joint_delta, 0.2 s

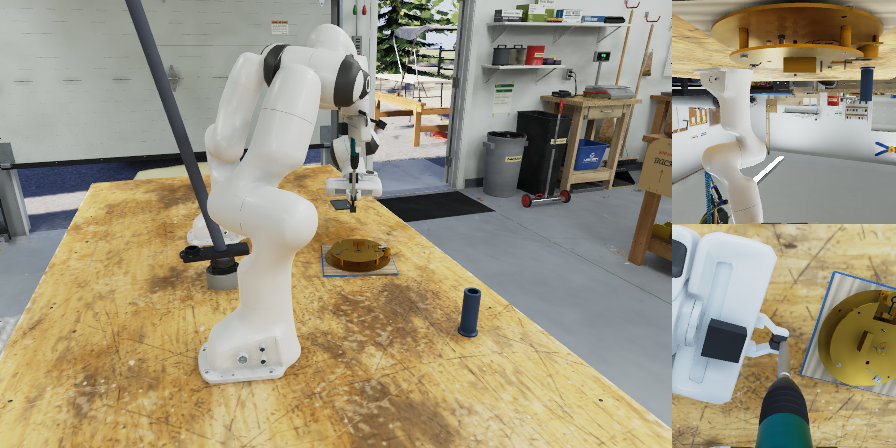R joints 35 27 24 85 -13 70 61, 468 194 325, 3 0 -100, 0 -100 0, 29. L joints -3 25 0 131 63 87 23, 469 205 146, -34 -91 -23, 94 -35 0, 2. Camera -75 -1236 654, 29 88 -37, 95 -32 0

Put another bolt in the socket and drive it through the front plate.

R500499500504499496501472 L500499500500500501500498
